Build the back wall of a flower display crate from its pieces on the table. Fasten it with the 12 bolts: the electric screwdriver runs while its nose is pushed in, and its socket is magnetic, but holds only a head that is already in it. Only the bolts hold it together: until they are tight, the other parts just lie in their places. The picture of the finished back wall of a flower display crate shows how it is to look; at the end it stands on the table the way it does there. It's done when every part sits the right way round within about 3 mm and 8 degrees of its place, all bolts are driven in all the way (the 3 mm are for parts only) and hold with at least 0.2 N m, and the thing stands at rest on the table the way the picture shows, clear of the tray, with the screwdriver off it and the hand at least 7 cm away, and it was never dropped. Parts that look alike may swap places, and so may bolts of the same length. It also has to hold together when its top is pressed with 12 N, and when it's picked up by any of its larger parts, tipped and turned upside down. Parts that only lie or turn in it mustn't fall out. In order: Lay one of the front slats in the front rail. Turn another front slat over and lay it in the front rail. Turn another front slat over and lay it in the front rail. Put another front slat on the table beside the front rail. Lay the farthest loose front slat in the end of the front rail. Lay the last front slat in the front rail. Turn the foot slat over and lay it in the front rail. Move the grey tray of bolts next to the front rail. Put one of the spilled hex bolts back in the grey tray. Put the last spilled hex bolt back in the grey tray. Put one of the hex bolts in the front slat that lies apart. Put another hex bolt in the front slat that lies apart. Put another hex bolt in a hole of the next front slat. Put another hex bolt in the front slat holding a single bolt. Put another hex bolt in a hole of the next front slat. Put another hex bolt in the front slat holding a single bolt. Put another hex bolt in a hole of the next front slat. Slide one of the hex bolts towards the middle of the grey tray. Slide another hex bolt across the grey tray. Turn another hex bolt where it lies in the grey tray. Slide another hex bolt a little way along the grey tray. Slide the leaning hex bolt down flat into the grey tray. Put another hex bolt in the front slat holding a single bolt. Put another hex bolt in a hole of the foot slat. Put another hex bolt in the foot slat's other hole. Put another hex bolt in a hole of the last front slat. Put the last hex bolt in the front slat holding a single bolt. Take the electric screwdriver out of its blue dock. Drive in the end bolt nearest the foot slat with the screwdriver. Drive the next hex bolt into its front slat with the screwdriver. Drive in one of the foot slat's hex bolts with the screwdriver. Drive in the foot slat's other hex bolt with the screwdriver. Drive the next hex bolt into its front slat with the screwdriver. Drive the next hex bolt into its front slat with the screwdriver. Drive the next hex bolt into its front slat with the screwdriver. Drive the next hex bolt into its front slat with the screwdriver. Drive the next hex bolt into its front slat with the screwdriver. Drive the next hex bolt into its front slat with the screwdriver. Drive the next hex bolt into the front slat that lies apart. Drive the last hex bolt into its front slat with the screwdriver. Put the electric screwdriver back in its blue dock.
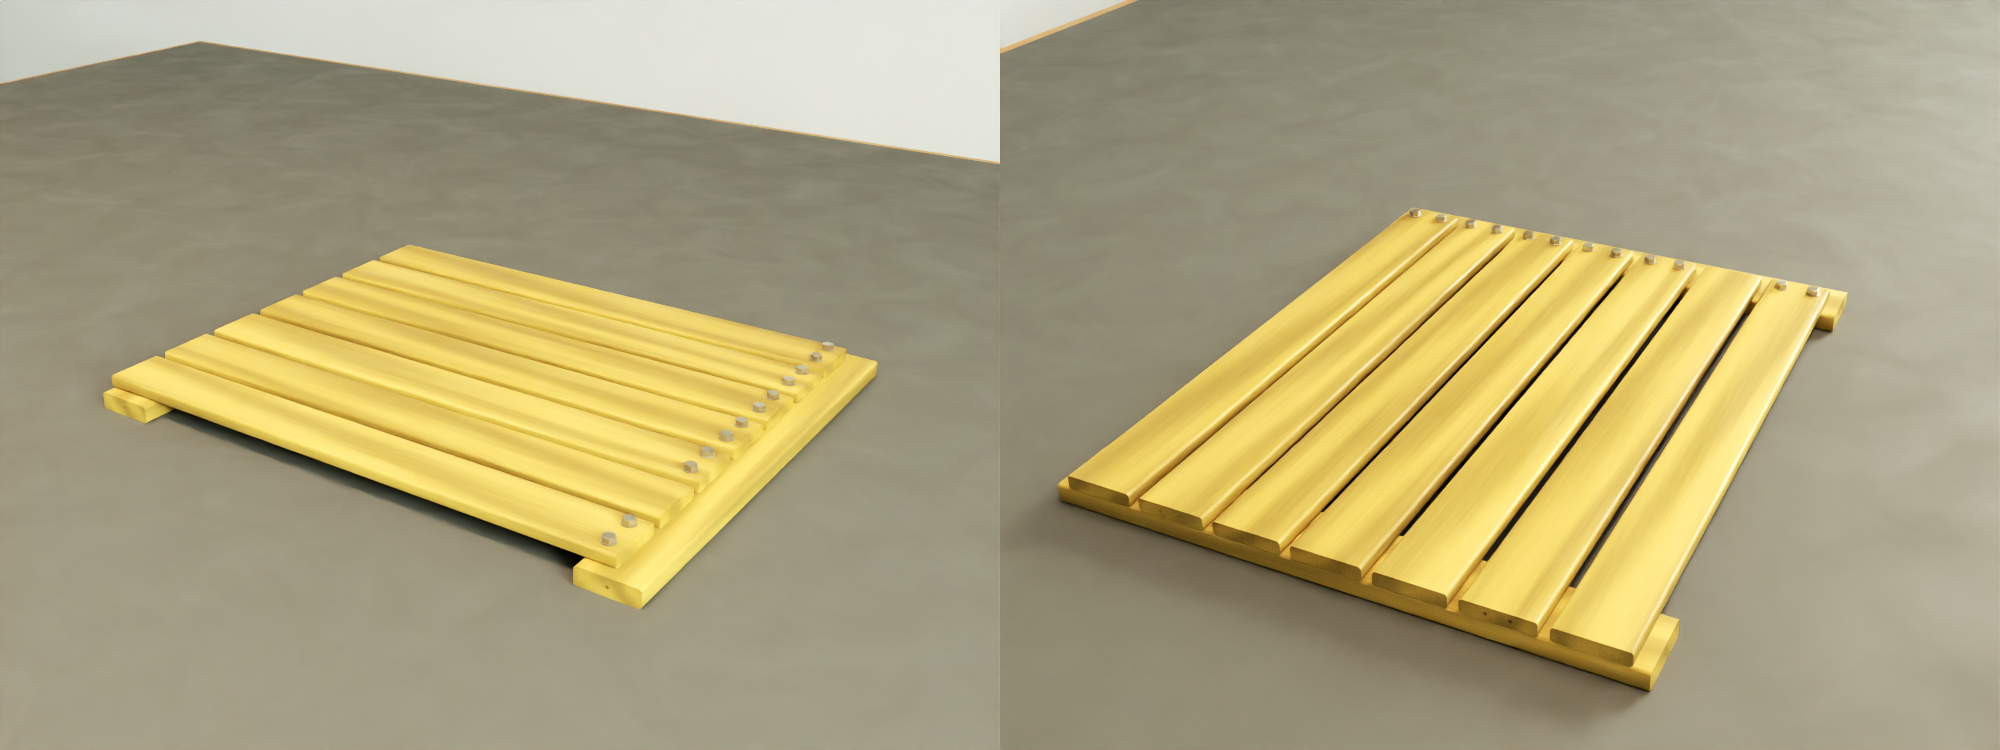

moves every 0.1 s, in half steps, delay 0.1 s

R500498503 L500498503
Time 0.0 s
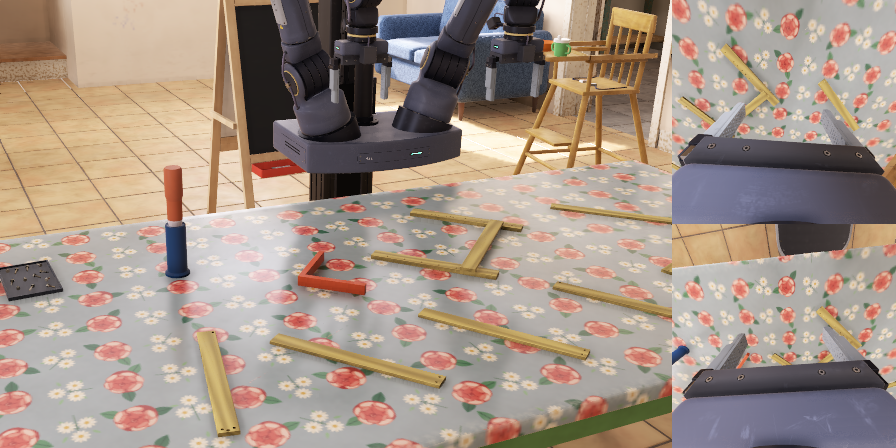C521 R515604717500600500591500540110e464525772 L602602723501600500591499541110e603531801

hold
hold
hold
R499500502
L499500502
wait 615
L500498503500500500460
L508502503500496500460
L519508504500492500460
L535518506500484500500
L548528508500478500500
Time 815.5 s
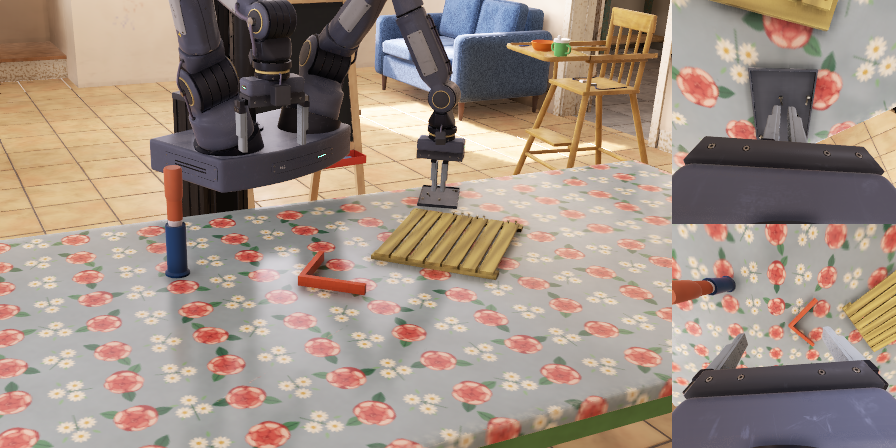C521 R473609636501600500587500549110e423522690 L566665746500600500404500529013e533537758

L488496499500564500500
L487498498500568500500
L486498499500570500500
L486500499500568500500
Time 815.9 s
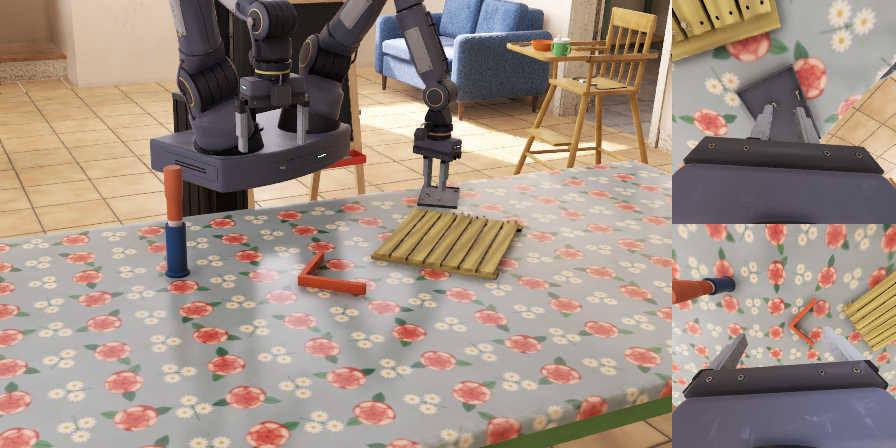C521 R473609636501600500587500549110e423522690 L564664745500600500428500570033e534535762

L486502499500568500500
L486504499500568500500
L487504501499568502500
L487504501499568502500
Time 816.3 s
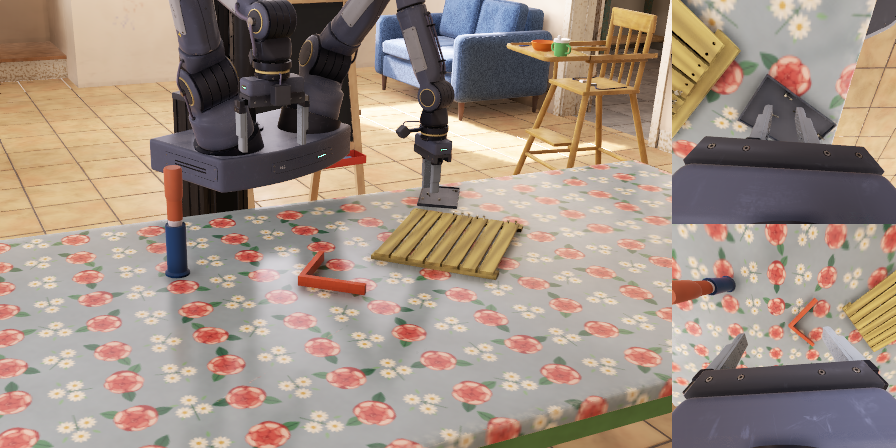C521 R473609636501600500587500549110e423522690 L561665745500600500471500596033e537535765

L488504499500560500500
L490506497500550500500
L493504500500538500500
L496502499500526500500
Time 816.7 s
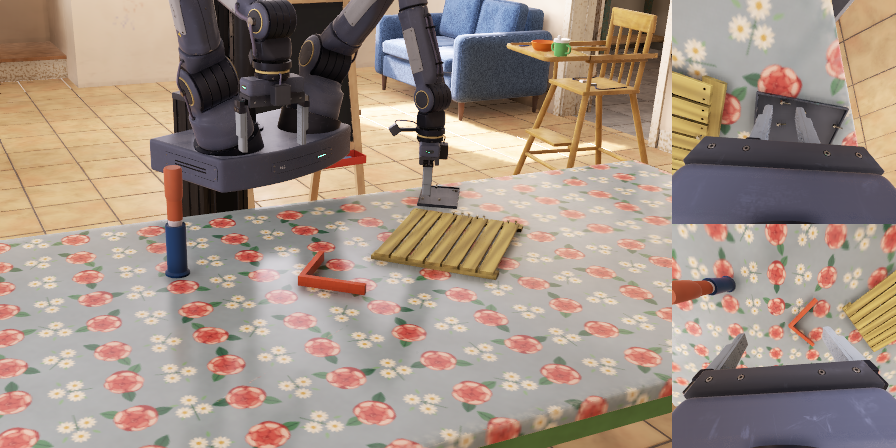C521 R473609636501600500587500549110e423522690 L559666744500600500512500599033e539535768

L497500500500514500500
hold
hold
hold
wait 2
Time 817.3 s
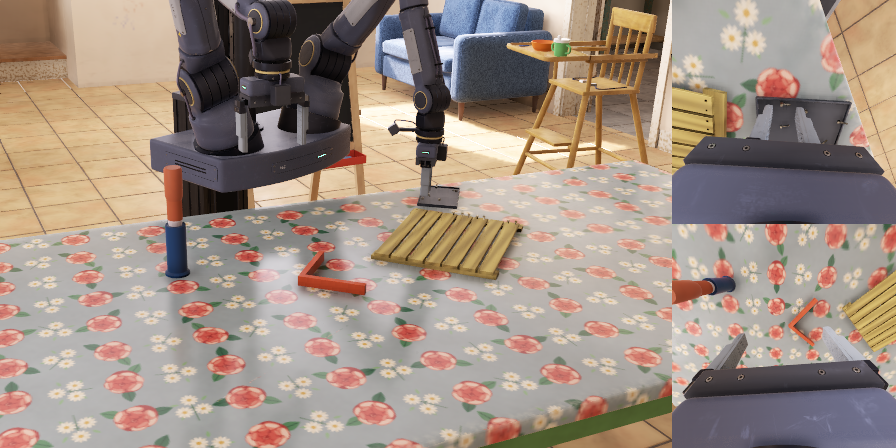C521 R473609636501600500587500549110e423522690 L558667744500600500521500598033e540536768

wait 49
L499500502500502500487
L500504503500506500500
L502510501498508499500
L502512501498508499500
L500512503
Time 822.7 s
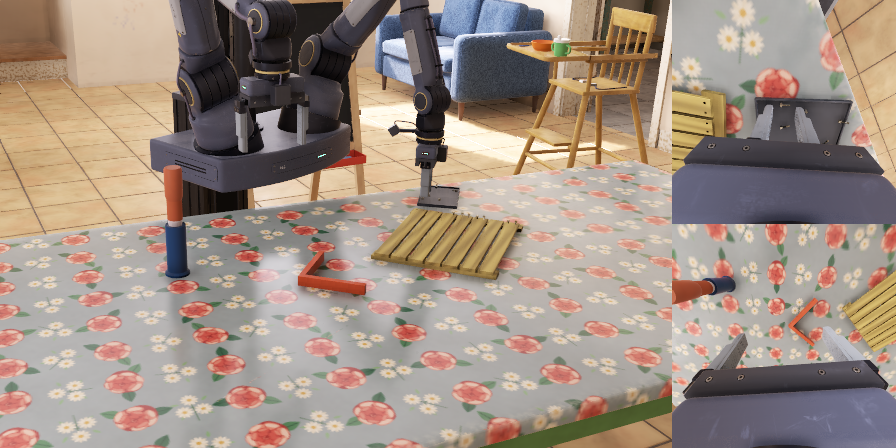C521 R473609636501600500587500549110e423522690 L559668744500600500524500597025e541536768

L500510503
L499510502500502500500
L499506502
L500506503
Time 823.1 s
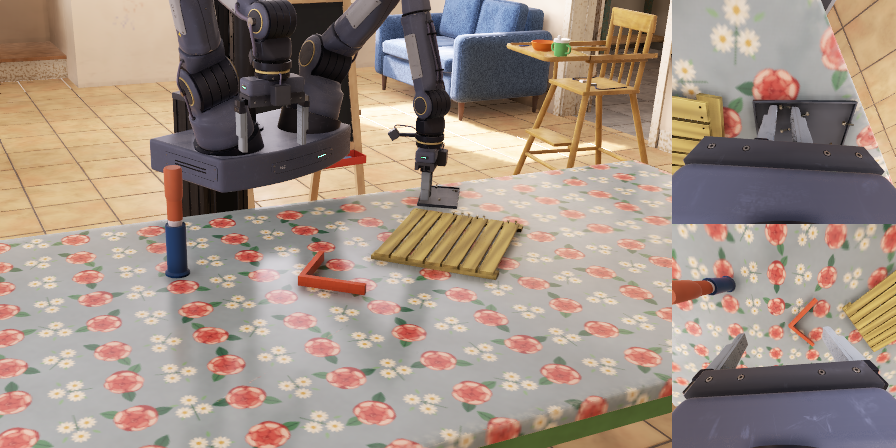C521 R473609636501600500587500549110e423522690 L559670744500600500527500596020e542538767

L500506503
L500506503
L499500502
hold
hold
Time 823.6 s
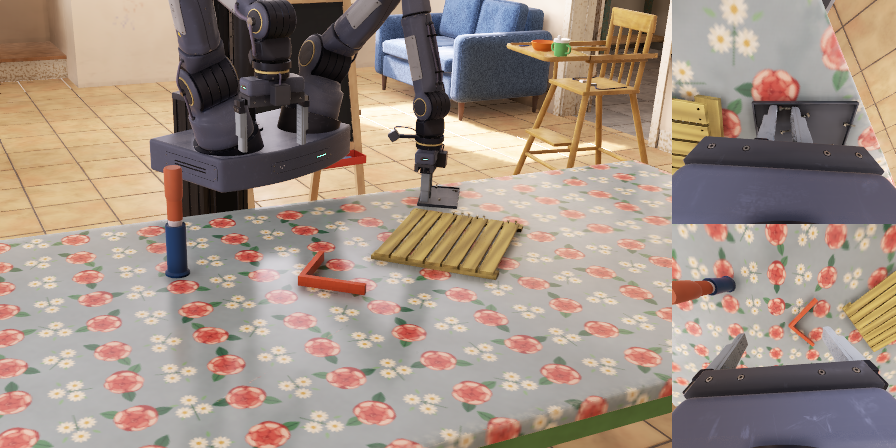C521 R473609636501600500587500549110e423522690 L559671744500600500527500596020e543539766

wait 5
L500500503500500500493
hold
hold
hold
hold
L499500502
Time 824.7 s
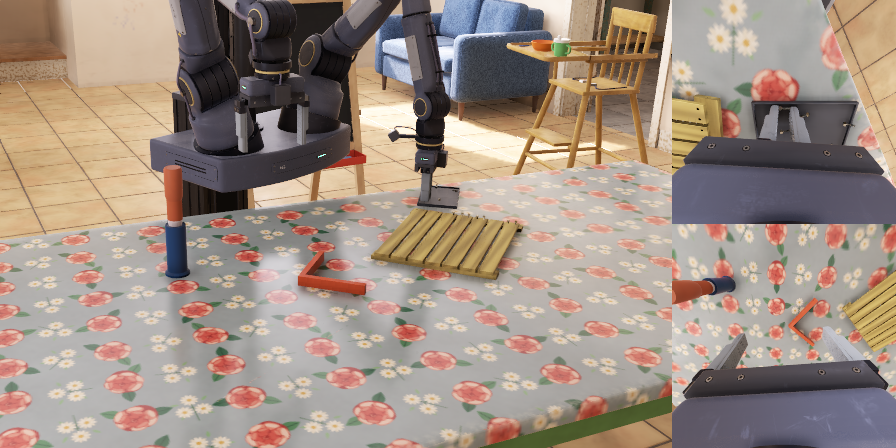C521 R473609636501600500587500549110e423522690 L559671744500600500527500596016e543539766

L499498502
L500494503500500500496
L501490506500494500500
L503488510500486500500
L505488516500474500500
L508492523500460500500
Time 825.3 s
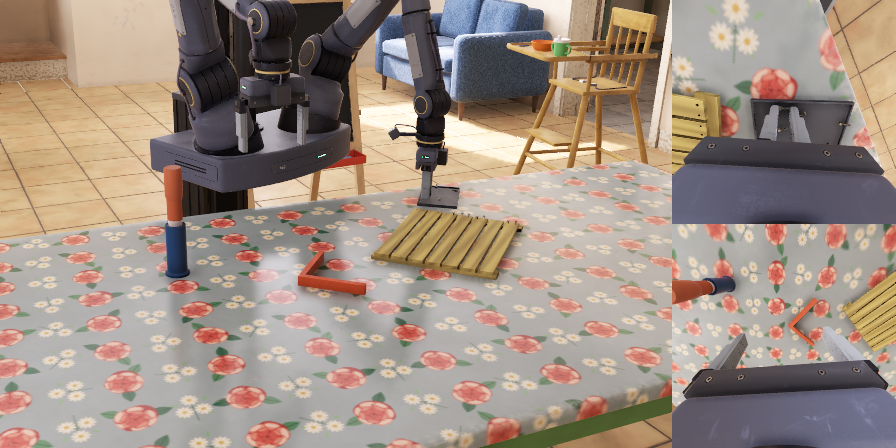C521 R473609636501600500587500549110e423522690 L559669745500600500522500597016e542537767

L512496528500450500500
L514498532500446500500
L512498534500446500500
L512498534500444500500
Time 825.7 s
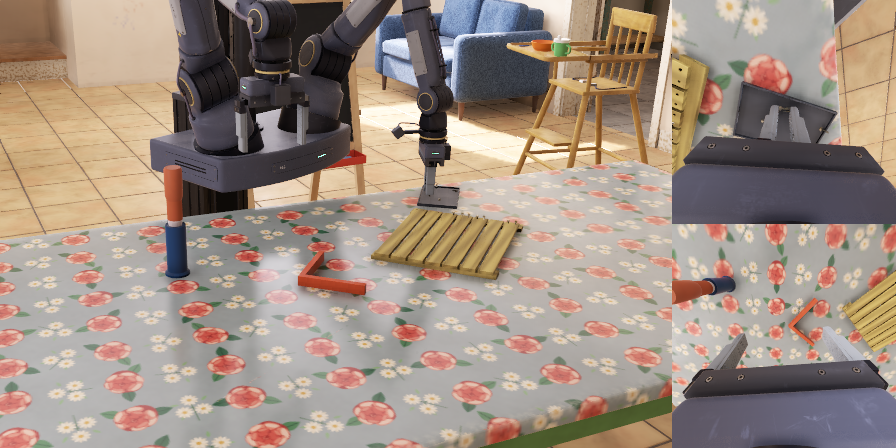C521 R473609636501600500587500549110e423522690 L562668750500600501490499599016e542536769

L514500532501446498500
L511500533501446498500
L508500530500450500500
L507502528500454500500
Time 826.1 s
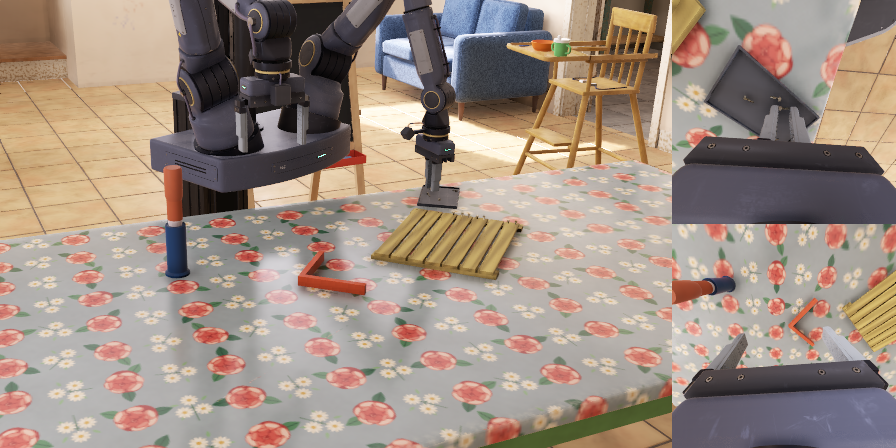C521 R473609636501600500587500549110e423522690 L564668757500600501452499587016e542536770

L506504522500464500500
L504506515500478500500
L504508508
L500508503500498500500
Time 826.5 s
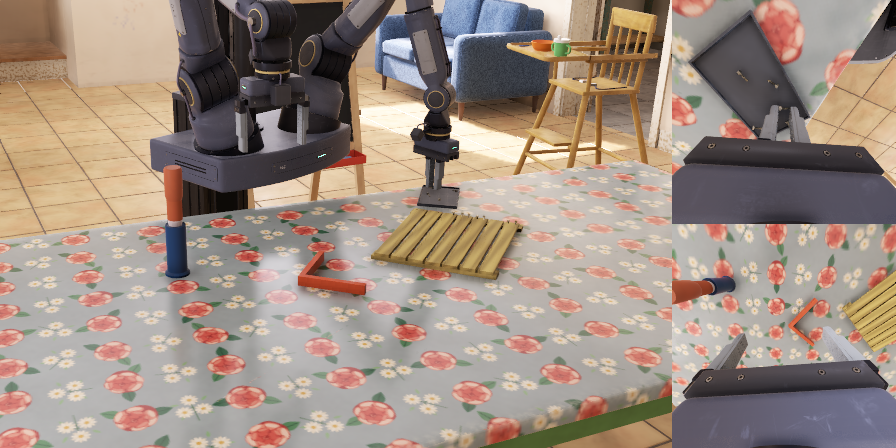C521 R473609636501600500587500549110e423522690 L566669762500600501430499571016e543536770

L500504500
hold
hold
hold
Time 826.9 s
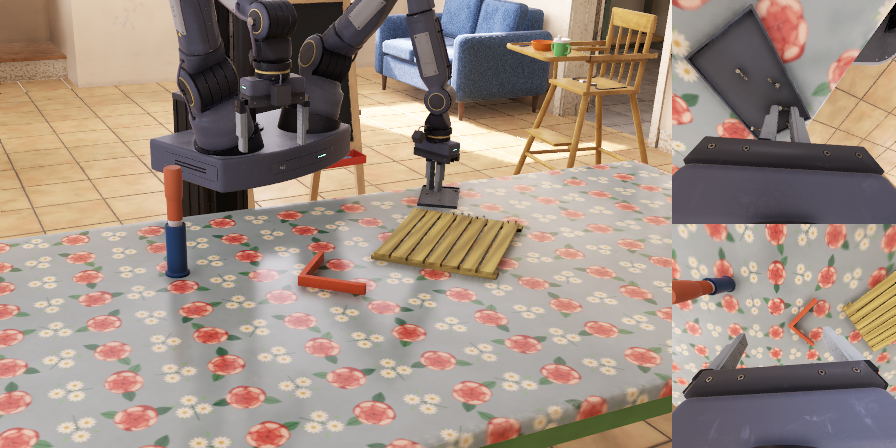C521 R473609636501600500587500549110e423522690 L566670762500600501429499571016e544537770

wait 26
L499500502500500500515
L499500502500500500507
hold
hold
hold
hold
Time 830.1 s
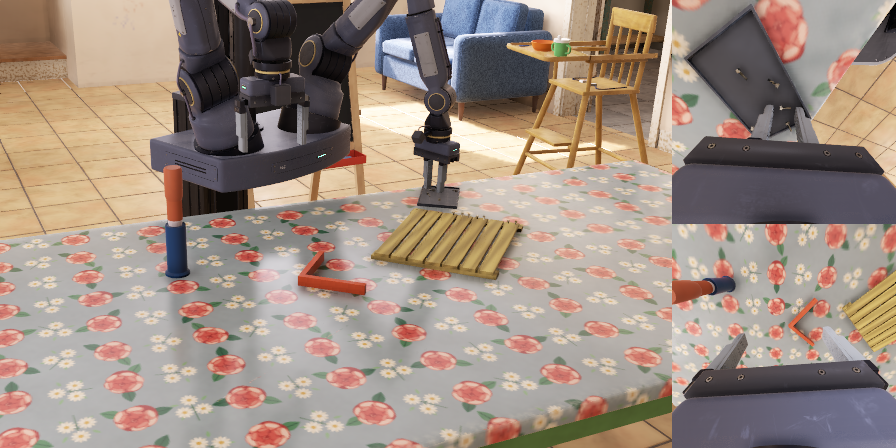C521 R473609636501600500587500549110e423522690 L566671762499600501429499571027e544537770

hold
L499494502
L499488502500500500510
L498482499500506500500
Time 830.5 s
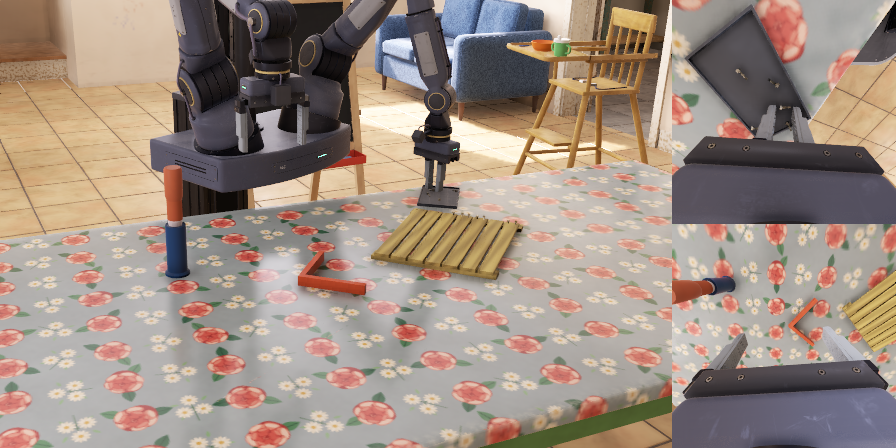C521 R473609636501600500587500549110e423522690 L566670762499600501429499571023e543537770

L497476490500514500500
L493476480500526500500
L488482472500540500500
L485492469500546500500
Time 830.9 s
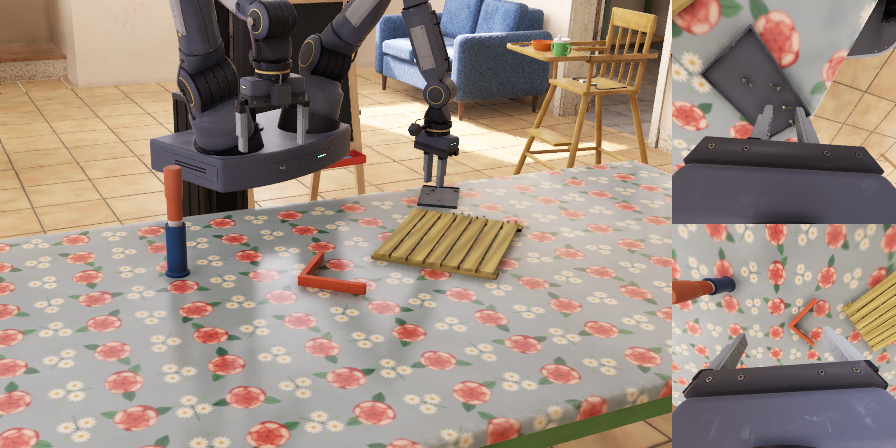C521 R473609636501600500587500549110e423522690 L565666758500600501440499580033e540534771

L487502471500546500500
L489508475500540500500
L494510481498528499500
L497506490497514500500
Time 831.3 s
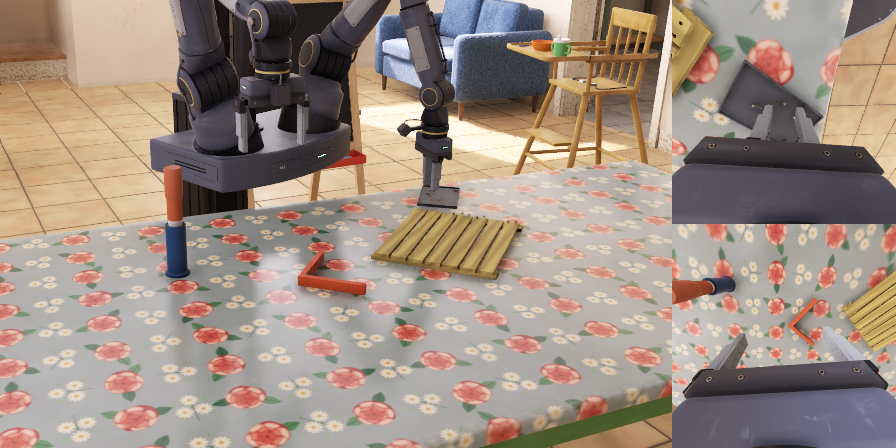C521 R473609636501600500587500549110e423522690 L562666752500600501467499594033e539534769

L498502499500506500500
L499500502500502500500
hold
hold
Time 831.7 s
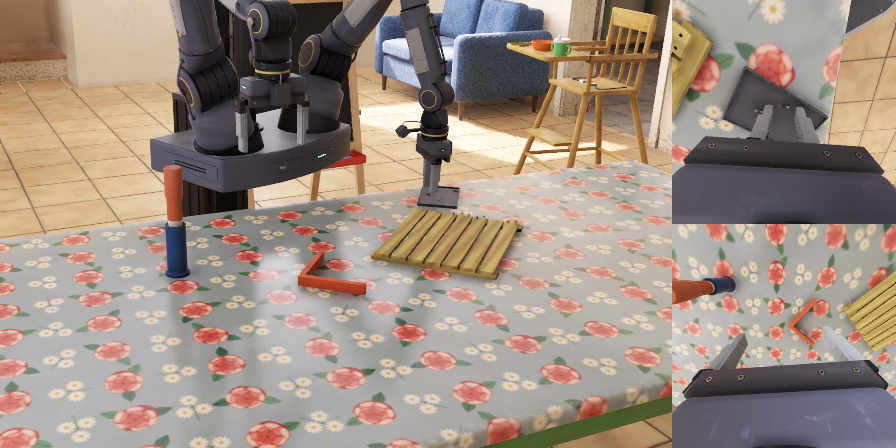C521 R473609636501600500587500549110e423522690 L562667752500600501472499596033e539535768

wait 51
L499498502500500500488
L500502500
L500506500
L499510502
L499510502500502500500
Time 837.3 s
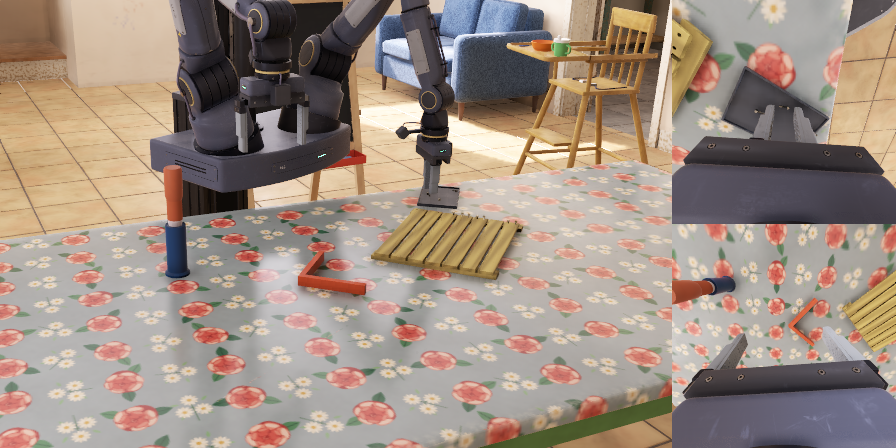C521 R473609636501600500587500549110e423522690 L562668751500600501471499596021e540536768

L499510502
L499510502
L499508504
L500506503
